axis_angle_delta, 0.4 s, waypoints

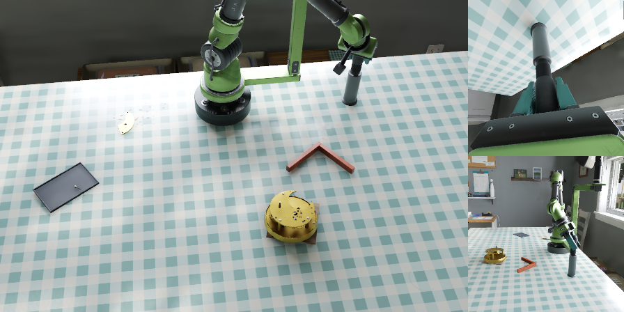R 12 394 926, -48 32 -82, -55 -83 0, 39. Camera 1229 -98 1974, -64 7 -76, 11 99 0

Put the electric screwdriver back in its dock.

position: 0.0 0.0 -0.3; rotation: 0.27 0.95 0.14 0.3; gripper: 3.8
